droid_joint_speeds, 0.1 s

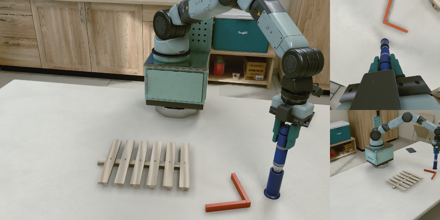R joints -47 58 -17 63 15 61 72, 495 359 195, 2 -2 -100, -65 -76 0, 32. Camera 1276 149 682, -87 -14 -47, -16 99 1

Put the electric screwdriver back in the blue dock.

[0.00, 0.03, 0.01, 0.00, 0.00, -0.03, 0.00, 1.00]
